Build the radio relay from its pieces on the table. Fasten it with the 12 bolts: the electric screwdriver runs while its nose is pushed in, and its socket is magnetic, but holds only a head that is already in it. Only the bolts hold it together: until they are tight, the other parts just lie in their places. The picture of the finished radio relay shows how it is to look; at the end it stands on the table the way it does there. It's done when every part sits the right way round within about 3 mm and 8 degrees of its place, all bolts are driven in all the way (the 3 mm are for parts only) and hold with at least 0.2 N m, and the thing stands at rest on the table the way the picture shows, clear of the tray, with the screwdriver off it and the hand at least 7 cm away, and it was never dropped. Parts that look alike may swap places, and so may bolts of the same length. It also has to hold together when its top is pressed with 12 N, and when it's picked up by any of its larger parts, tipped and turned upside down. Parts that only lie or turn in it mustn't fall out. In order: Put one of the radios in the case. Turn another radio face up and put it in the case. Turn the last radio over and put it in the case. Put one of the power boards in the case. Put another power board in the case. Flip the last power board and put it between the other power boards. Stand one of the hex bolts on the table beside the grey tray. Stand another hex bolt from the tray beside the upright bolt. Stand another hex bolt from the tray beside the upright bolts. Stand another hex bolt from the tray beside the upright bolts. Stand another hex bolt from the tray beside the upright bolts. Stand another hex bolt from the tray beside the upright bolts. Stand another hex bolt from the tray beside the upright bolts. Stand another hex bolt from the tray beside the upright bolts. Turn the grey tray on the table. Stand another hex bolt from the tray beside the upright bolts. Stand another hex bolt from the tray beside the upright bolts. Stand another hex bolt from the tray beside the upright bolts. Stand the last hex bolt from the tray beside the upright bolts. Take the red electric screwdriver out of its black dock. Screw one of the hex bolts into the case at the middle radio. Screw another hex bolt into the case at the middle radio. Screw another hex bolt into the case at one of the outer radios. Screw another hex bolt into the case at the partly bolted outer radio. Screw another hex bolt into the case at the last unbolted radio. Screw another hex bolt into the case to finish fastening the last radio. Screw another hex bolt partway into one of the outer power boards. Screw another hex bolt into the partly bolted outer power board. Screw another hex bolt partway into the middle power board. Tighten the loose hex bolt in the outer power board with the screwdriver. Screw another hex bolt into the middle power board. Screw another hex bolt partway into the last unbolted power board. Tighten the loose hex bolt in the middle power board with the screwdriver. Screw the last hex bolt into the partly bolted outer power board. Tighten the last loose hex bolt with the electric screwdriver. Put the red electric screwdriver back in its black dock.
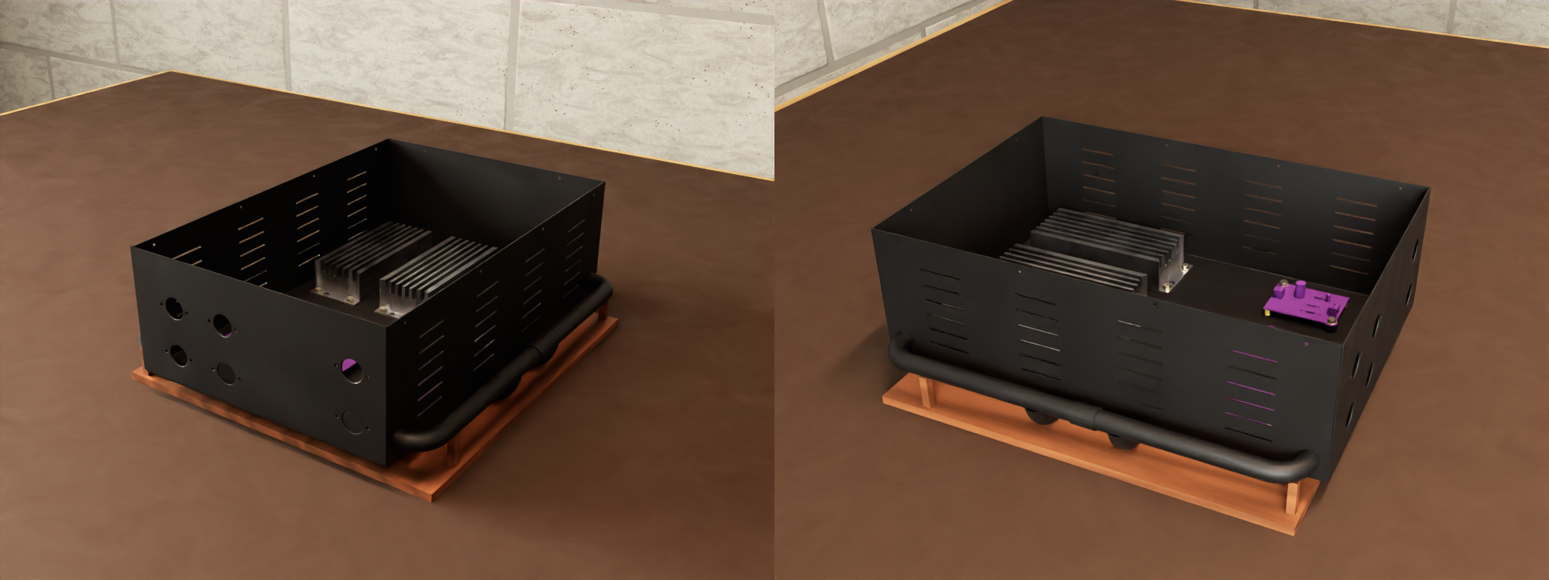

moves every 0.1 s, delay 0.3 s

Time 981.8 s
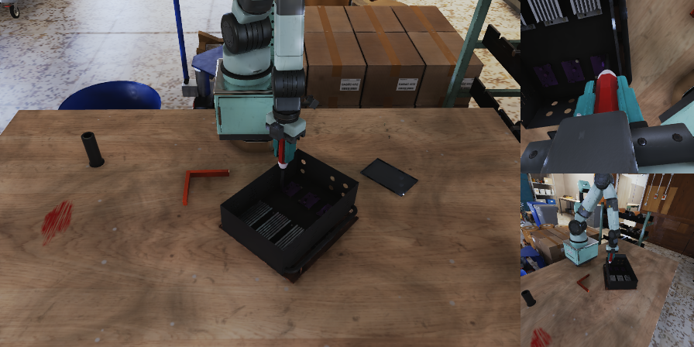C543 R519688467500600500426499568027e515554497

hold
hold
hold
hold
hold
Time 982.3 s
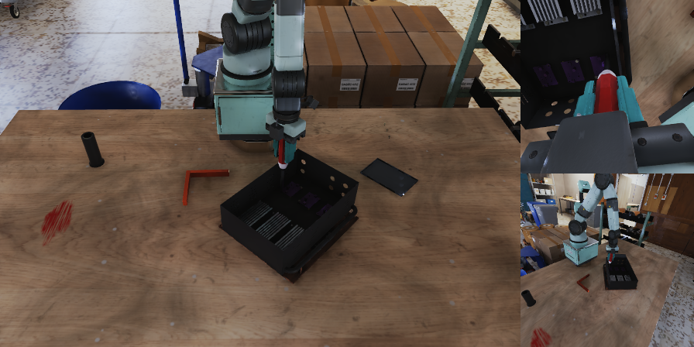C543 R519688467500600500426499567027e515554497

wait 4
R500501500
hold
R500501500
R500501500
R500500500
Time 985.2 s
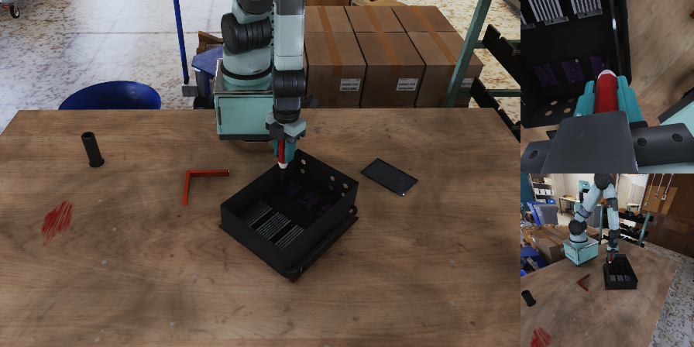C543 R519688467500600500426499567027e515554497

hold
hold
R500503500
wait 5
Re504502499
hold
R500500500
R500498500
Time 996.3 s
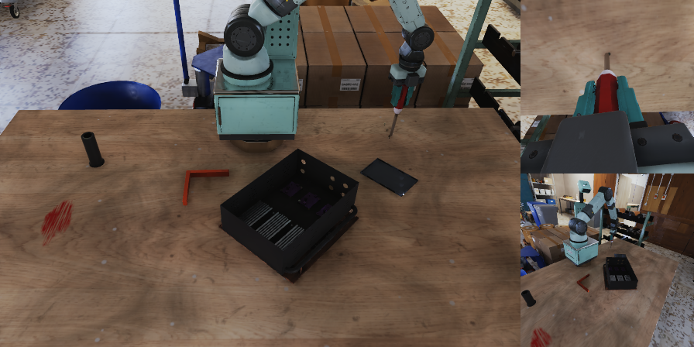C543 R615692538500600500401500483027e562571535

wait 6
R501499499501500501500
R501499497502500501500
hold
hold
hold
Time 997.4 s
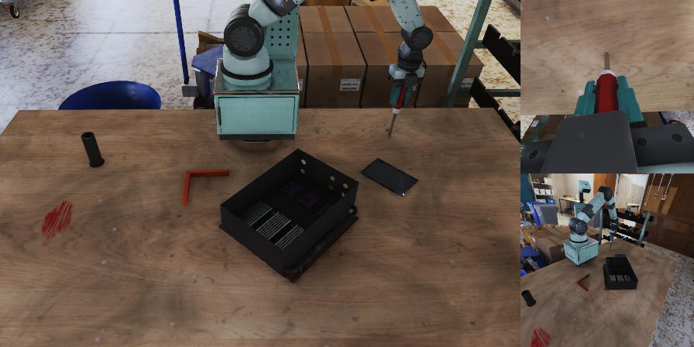C543 R614692538499600501402499483027e561571535

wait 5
R500500500
hold
R500501500
hold
hold
R500500500
hold
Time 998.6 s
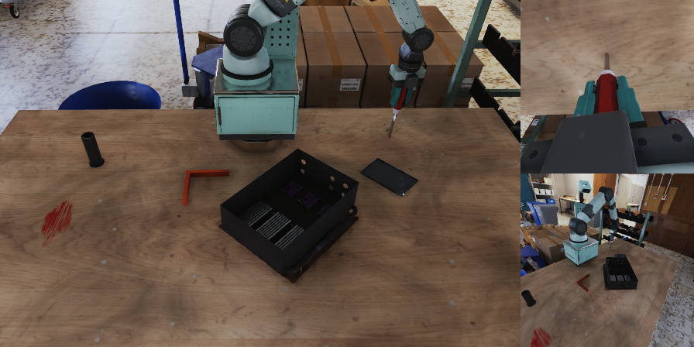C543 R614692538499600502401499483027e562571534

hold
R500500500
hold
hold
hold
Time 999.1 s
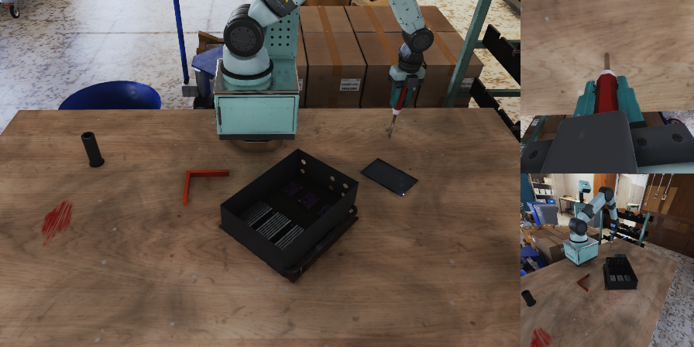C543 R614692538499600502401499483027e562572534

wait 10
Re501500509
hold
R500501500500504500500
R500500500500510500500
R500500500500514500500
R500500500500515500500
R499500499500515500500
R499500499500515500500
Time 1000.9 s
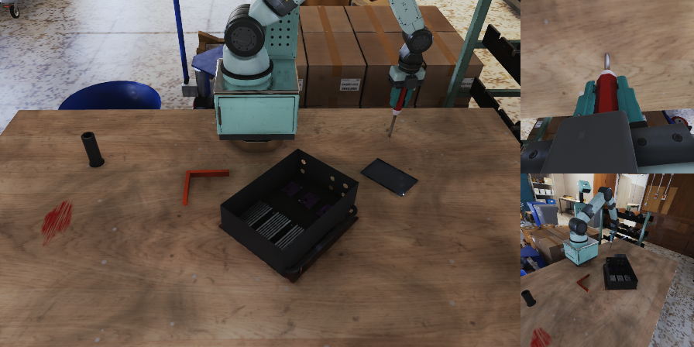C543 R614693538499600502401499489027e562572536

R499501500500510500500
R500501501499505500500
hold
hold
hold
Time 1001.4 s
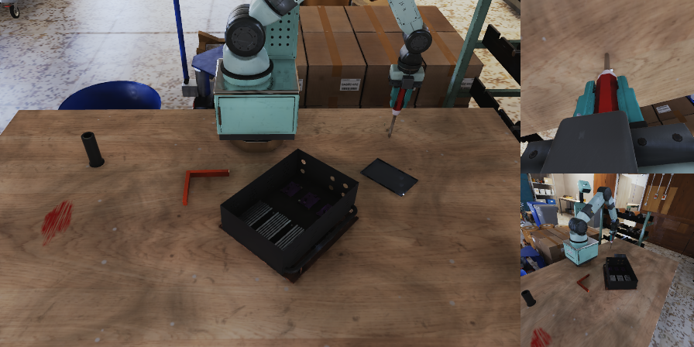C543 R614693537499600502401499513027e562571539

hold
hold
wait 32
Re501501491
R499500500
R499494499e497497489
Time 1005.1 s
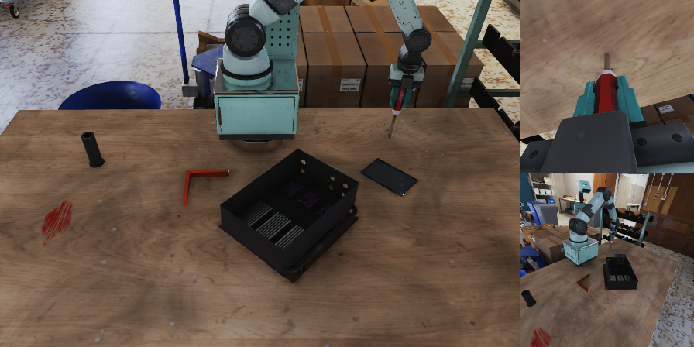C543 R614693538500600501401499514027e562571539

R499487498
R498481493500501500500
R496480489500502500500
R493478482500503500500
R492476476500504500500
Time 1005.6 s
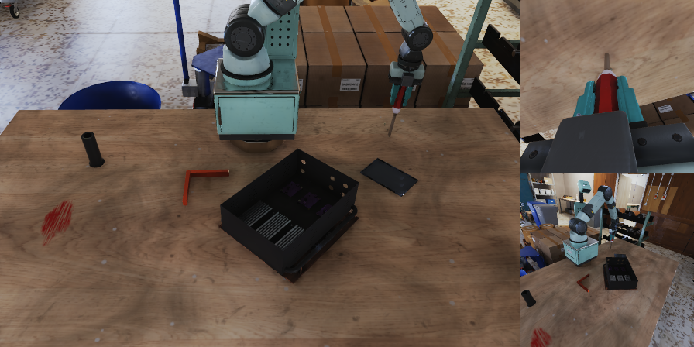C543 R614690537499600501401499514027e561570536

R489471470500505500500
R486468465500506500500
R486465461500506500500
R485465460500506500500
R484467459500507501500
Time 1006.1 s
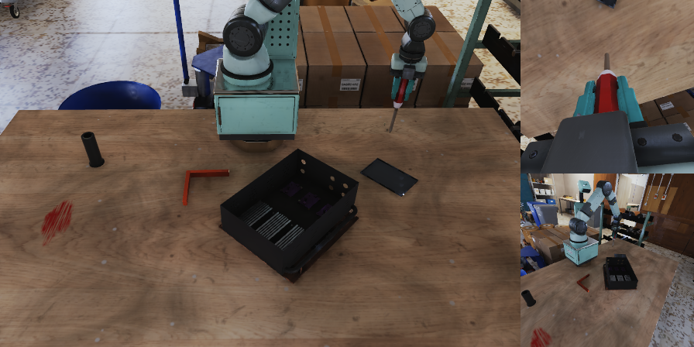C543 R609677526500600501402499521027e553563531

R481470460499507501500
R476475459499507500500
R473481457500508500500
R469488456500509500500
R467492458499509500500
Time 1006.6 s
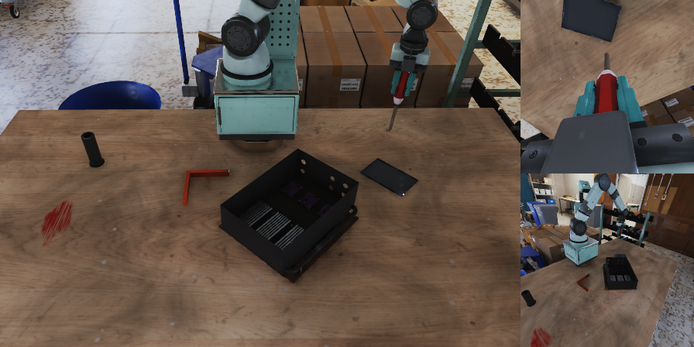C543 R601661505499600501405499532027e540554525

R463496458499509500500
R462498458500509500500
R460499461500509500500
R460498465499509500500
R460499468499509501500
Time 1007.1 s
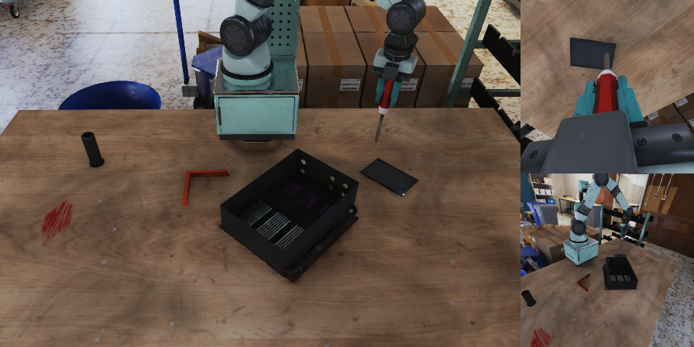C543 R586656486500600501411500545027e529550520

R459499469500508501500
R461501473500508501500
R464503479499507500500
R469508483499506500500
R473512483500505500500
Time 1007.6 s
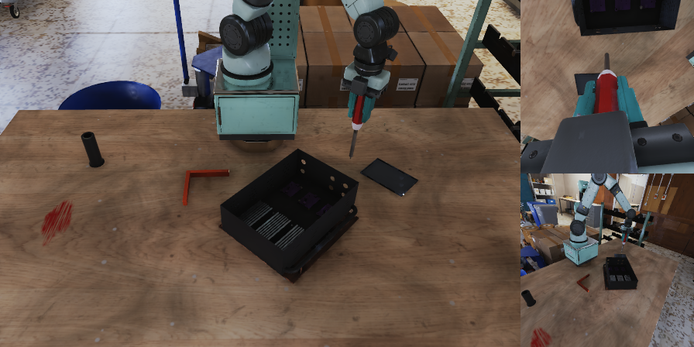C543 R563656466500600501420499560027e521548516

R479519487500504501500
R483525489500503500500
R490530494500502500500
R496533497
R500534500
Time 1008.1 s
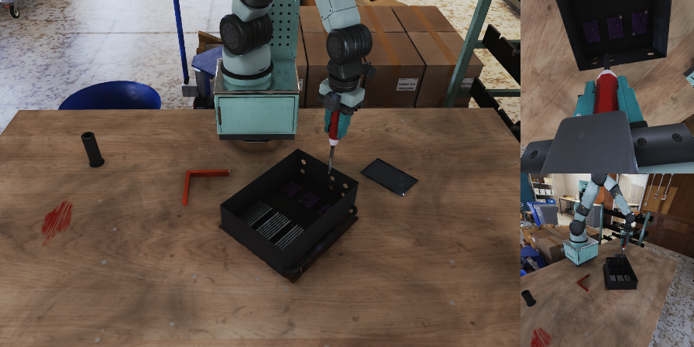C543 R549663458499600500426500567027e518549511

R500533499
R501526500
R501520501
R501511500
R500504500
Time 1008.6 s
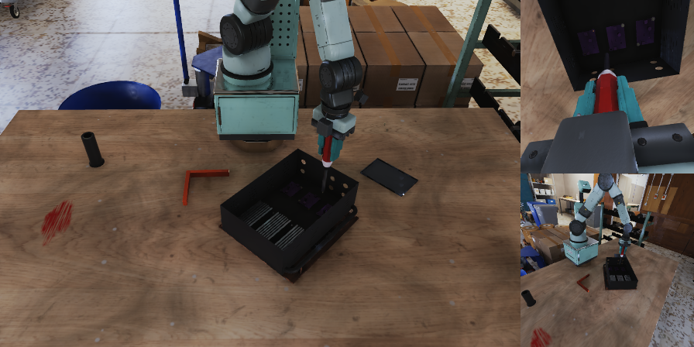C543 R547679456500600500427500568027e524555501

hold
hold
hold
hold
hold
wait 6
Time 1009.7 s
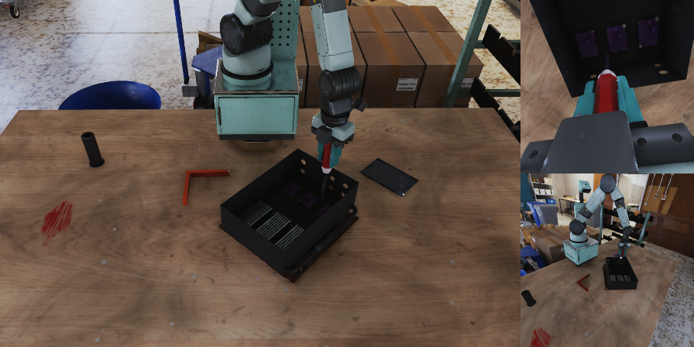C543 R547684457500600500427500568027e526558498

hold
hold
hold
hold
hold
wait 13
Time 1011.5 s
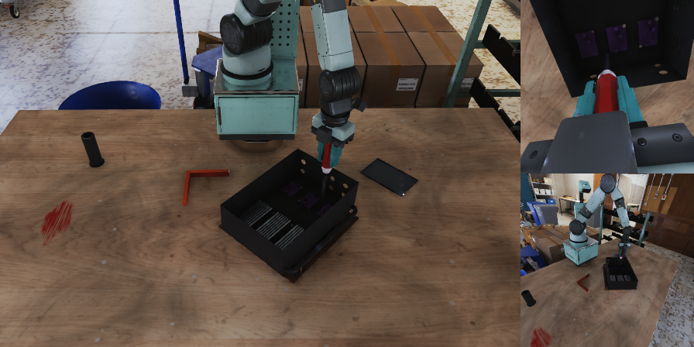C543 R547684457500600500427500568027e526558498

hold
hold
hold
hold
hold
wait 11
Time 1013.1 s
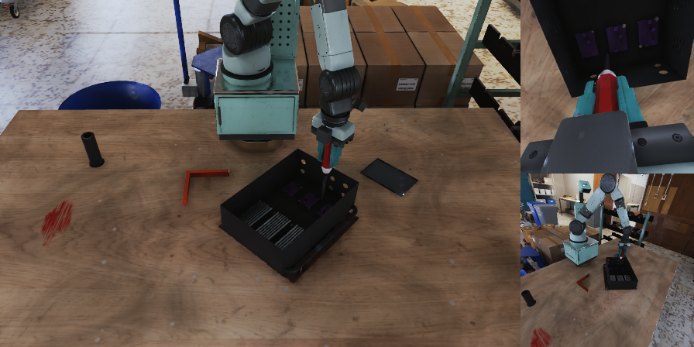C543 R547684457500600500427500568027e526558498

hold
hold
hold
hold
hold
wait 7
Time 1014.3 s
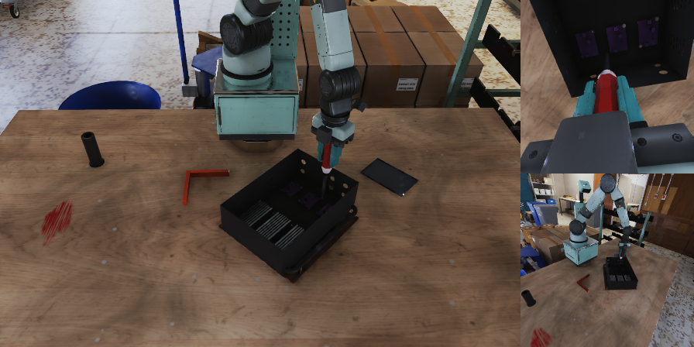C543 R547684457500600500427500568027e526558498

hold
hold
hold
hold
hold
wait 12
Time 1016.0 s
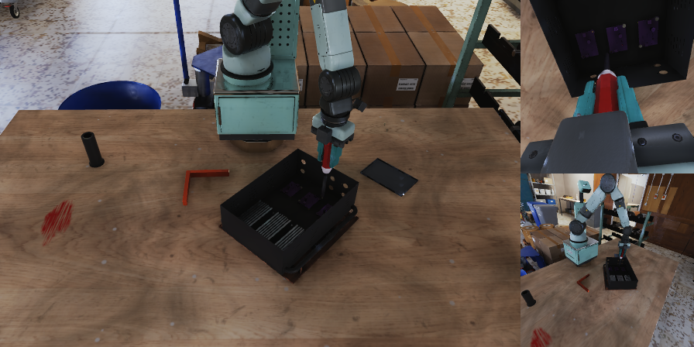C543 R547684457500600500427500568027e526558498

hold
hold
hold
hold
hold
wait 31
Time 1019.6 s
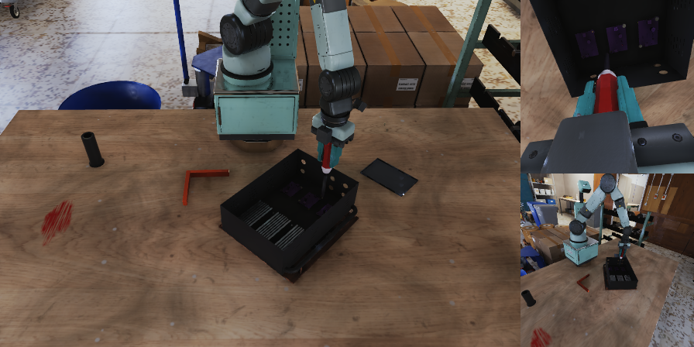C543 R547684457500600500427500568027e526558498

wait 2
R499500501
R497501502
R496502503
R496502504
R496502504
R497502502
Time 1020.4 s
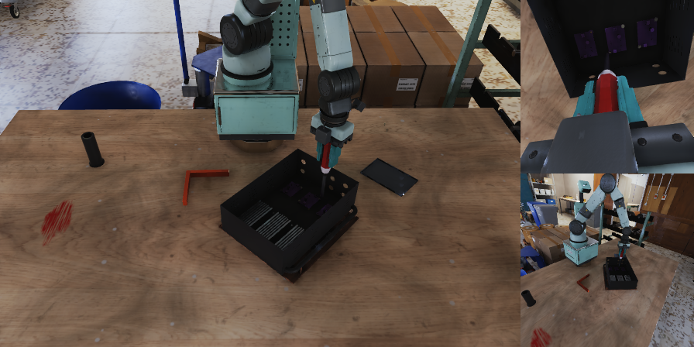C543 R547684457500600500427500568027e526558498

R499501501
hold
R500500500
hold
hold
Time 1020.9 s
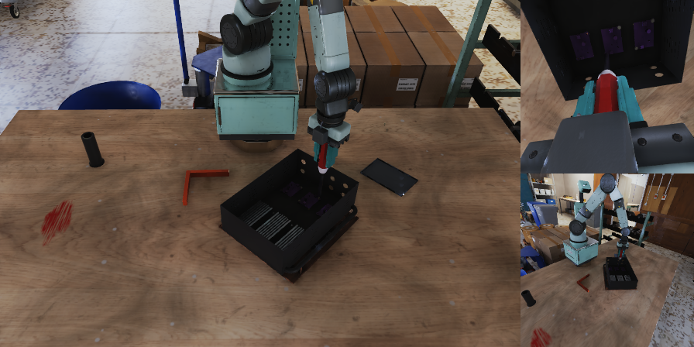C543 R545685459500600500427500568027e526558498

hold
hold
hold
hold
hold
R502499500500500501500
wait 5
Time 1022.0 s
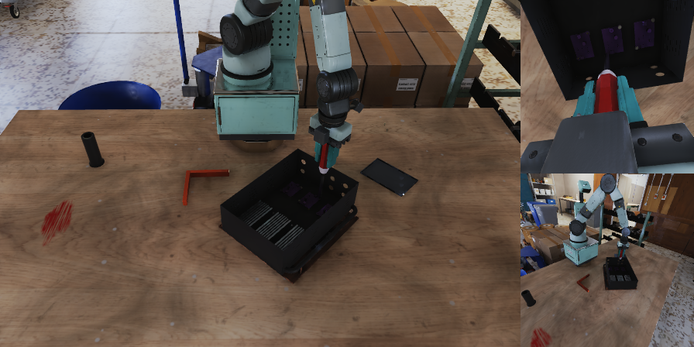C543 R546685458499600500427499568027e527558498

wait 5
R500500500
hold
hold
R500500500
hold
R500501500
hold
hold
R500500500
hold
hold
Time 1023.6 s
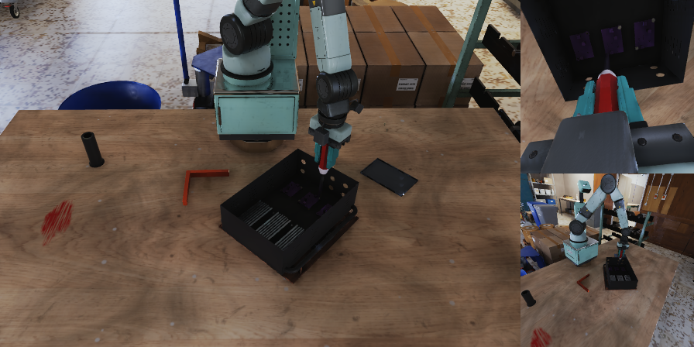C543 R546686458499600500427499568027e527558498

R500500500
hold
R500501500
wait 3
R500500500
hold
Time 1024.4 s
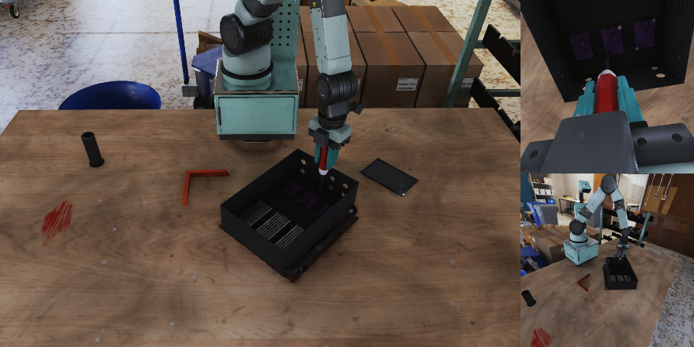C543 R546687459499600500427499568027e527559497

hold
R500500500
hold
R500501500
hold
R500500500
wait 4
Re506501503
hold
hold
hold
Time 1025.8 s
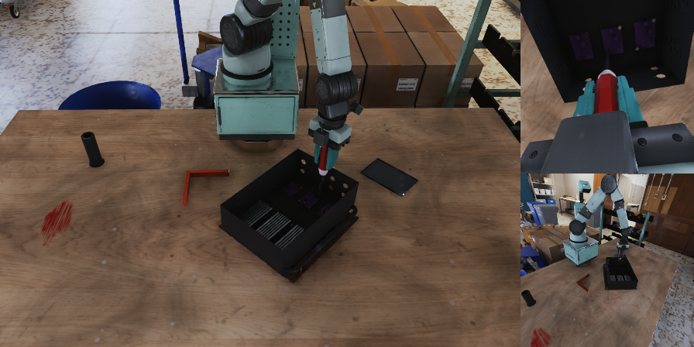C543 R546687458499600500427499568027e527559497

R500501500
R500502500
R500503500
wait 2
R500503500
hold
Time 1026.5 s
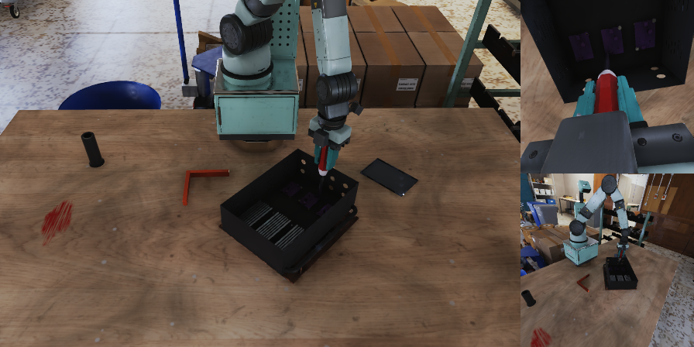C543 R546687458499600500427499568027e529559498

hold
R500503500
hold
hold
hold
R500503500
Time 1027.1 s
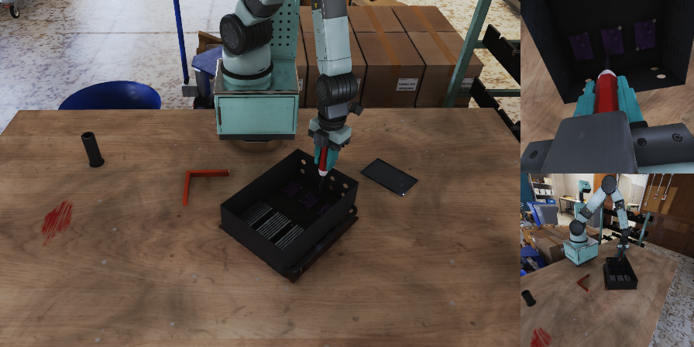C543 R546687458499600500427499568027e529559497

hold
hold
R500503501
R500504501
hold
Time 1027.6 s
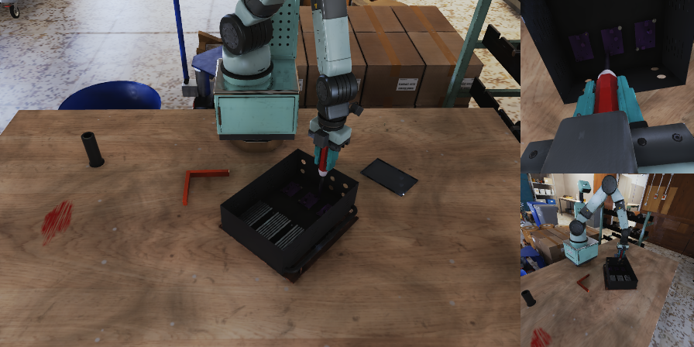C543 R546688458499600500427499568027e529559497

R500503500
hold
hold
hold
R500504500
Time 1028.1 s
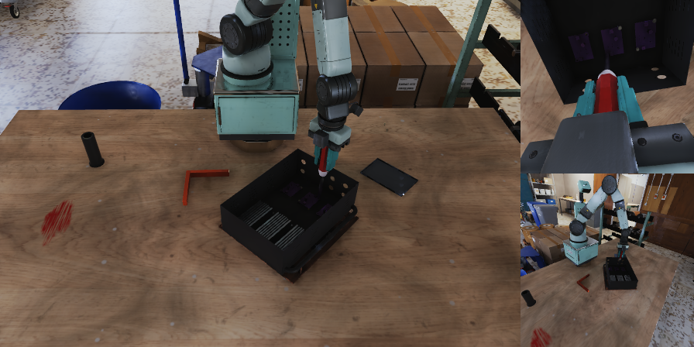C543 R546688458499600500427499568027e529560497

hold
R500503500
hold
hold
hold
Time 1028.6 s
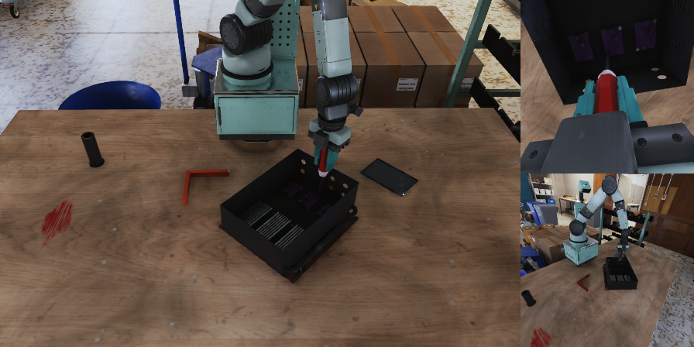C543 R546688458499600500427499568027e529560497

R500504500
hold
hold
hold
hold
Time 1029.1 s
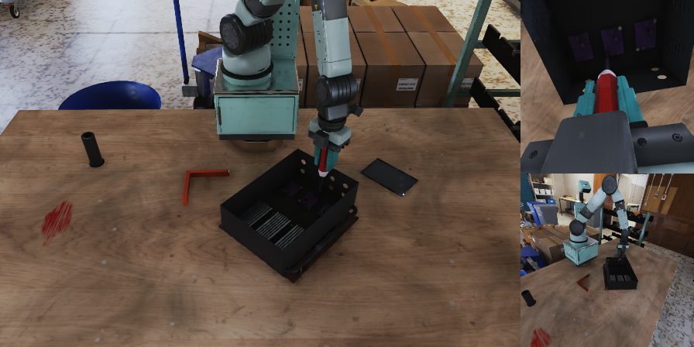C543 R546688458499600500427499568027e529560497

hold
hold
hold
hold
hold
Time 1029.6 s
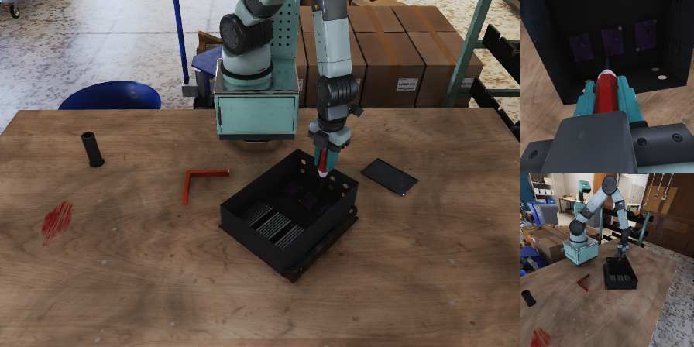C543 R546688458499600500427499568027e529560497

hold
Re506502501
hold
R500502501
R500501500
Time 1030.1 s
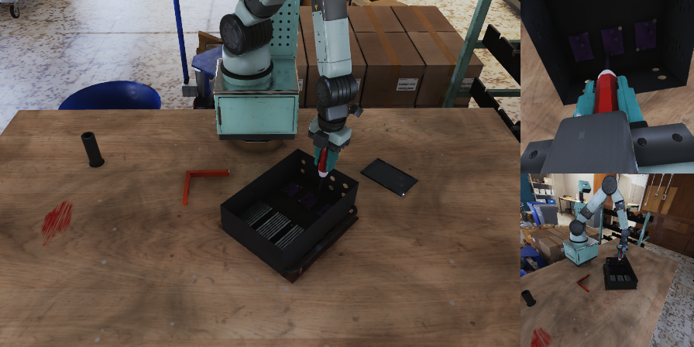C543 R546688458499600500427499568027e529560497

R500501500
R500501500
hold
R500501500
R500501500
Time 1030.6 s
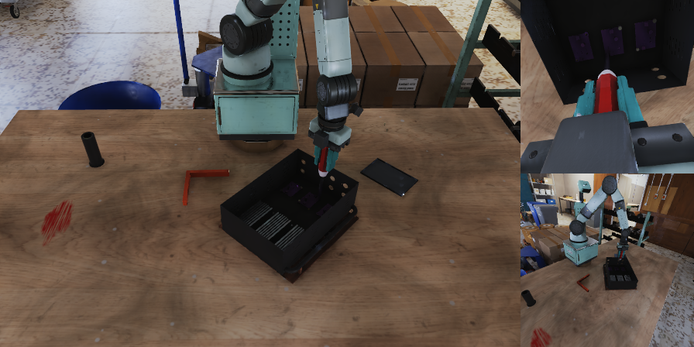C543 R546688458499600500427499568027e531560498

hold
R500501500
hold
hold
hold
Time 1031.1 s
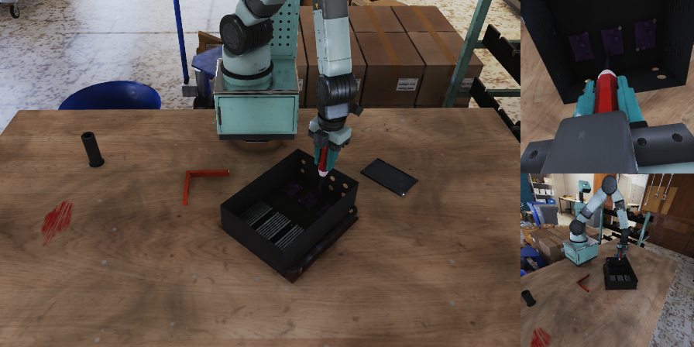C543 R546688458499600500427499568027e530560498

hold
hold
hold
R500502500
R500503500
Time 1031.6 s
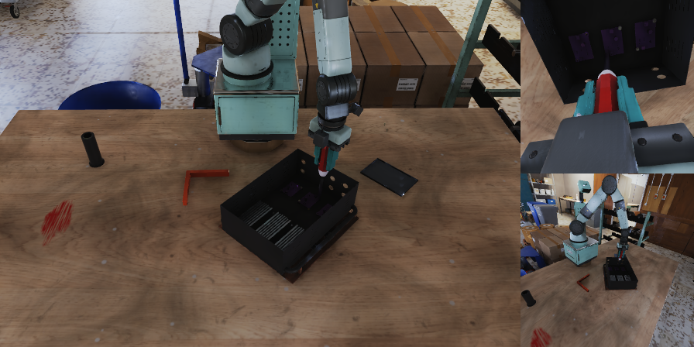C543 R546688458499600500427499568027e530560498

hold
R500503500
hold
R500503500
R500503500
